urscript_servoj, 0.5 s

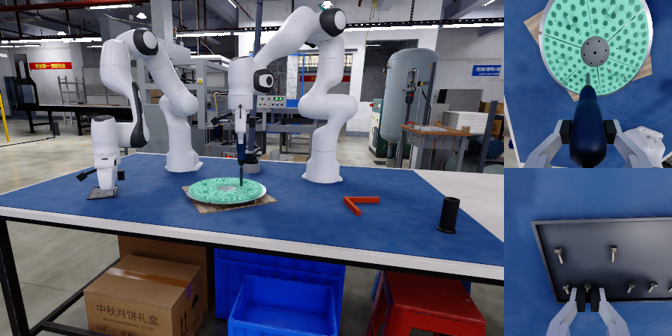R joints -31 27 16 143 -32 13 -107, 500 -436 15, 0 0 -100, -86 -52 0, 6. L joints 8 -8 35 144 7 43 -37, 392 53 223, 0 1 -100, -97 -25 0, 36. Camera 1406 326 380, -95 -21 -24, -22 97 1
servoj([-0.5485, 0.4666, 0.2758, 2.4930, -0.5590, 0.2339, -1.8662]) # right
rq_move(237) # right
servoj([0.1432, -0.1470, 0.6105, 2.5188, 0.1137, 0.7481, -0.6484]) # left
rq_move(140) # left

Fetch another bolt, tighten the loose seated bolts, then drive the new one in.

servoj([-0.5486, 0.4715, 0.2734, 2.4888, -0.5606, 0.2334, -1.8672]) # right
rq_move(255) # right
servoj([0.1428, -0.1423, 0.6116, 2.5216, 0.1099, 0.7409, -0.6452]) # left
rq_move(170) # left
